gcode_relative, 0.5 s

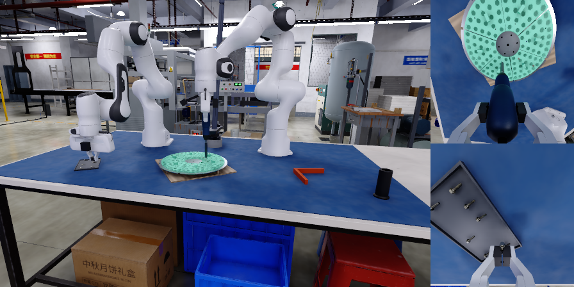R 501 -437 41, 0 0 -100, -1 100 0, 2. L 391 52 228, 0 1 -100, -97 -25 0, 36. Camera 1406 326 380, -95 -21 -24, -22 97 1

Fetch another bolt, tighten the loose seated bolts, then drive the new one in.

T1 G91 G1 X-0.1 Y23.6 Z15.8 A-0.2 B8.2 C-11.6 S0.0
T2 G91 G1 X0.0 Y0.0 Z0.0 A0.0 B0.0 C0.0 S26.6
